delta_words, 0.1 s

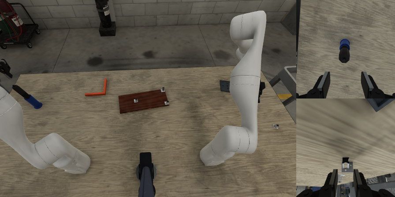R 665 764 485, 38 73 -57, 83 0 56, 26. L -698 527 471, 0 100 0, 96 0 27, 51. Camera 813, 0 84 55, 100 0 0

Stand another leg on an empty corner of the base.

R right 1 down 3 near 1 L right 0
